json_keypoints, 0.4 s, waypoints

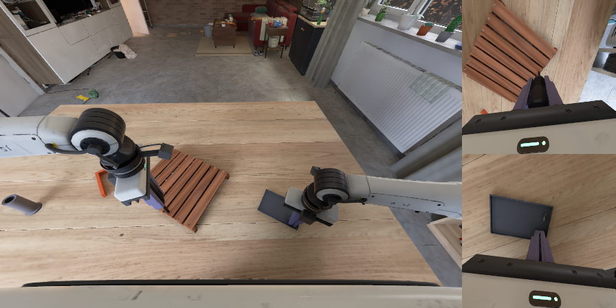R 312 -219 15, 0 0 -100, -45 -89 0, 2. L 335 212 150, 0 0 -100, -95 -32 0, 29. Base. Head 0 50. Camera 147 0 578, 64 0 -77, 0 -100 0
{"right": {"points": [312.2, -218.8, 135.0, 316.8, -208.9, 15.0, 307.0, -228.5, 15.0]}, "left": {"points": [335.3, 212.1, 269.7, 311.6, 204.3, 149.8, 358.3, 219.9, 149.6]}, "base": [0.0, 0.0, 0.000], "head": [-0.001, 0.873]}

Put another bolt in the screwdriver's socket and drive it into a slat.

{"right": {"points": [312.6, -218.4, 146.8, 316.4, -209.4, 26.7, 307.4, -227.4, 26.8]}, "left": {"points": [335.4, 212.7, 268.3, 325.5, 209.5, 148.3, 344.5, 215.8, 148.2]}}
